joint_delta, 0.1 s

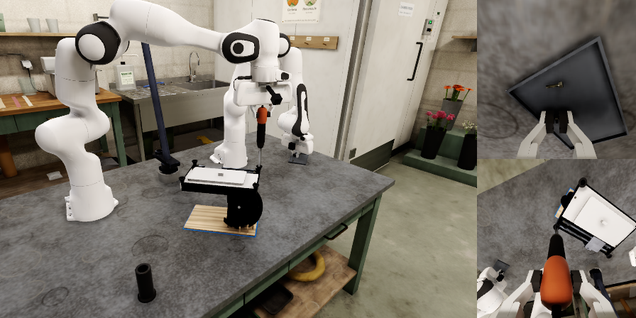R joints 28 16 25 89 -8 76 -106, 478 127 402, 2 -1 -100, -34 -94 0, 34. L joints -54 20 -4 158 28 2 -175, 219 686 16, 0 0 -100, 100 -1 0, 6. Camera 1133 -550 649, -69 60 -41, 65 76 2

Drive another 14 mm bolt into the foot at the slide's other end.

R500500500498501501500466 L500500500500500500500494
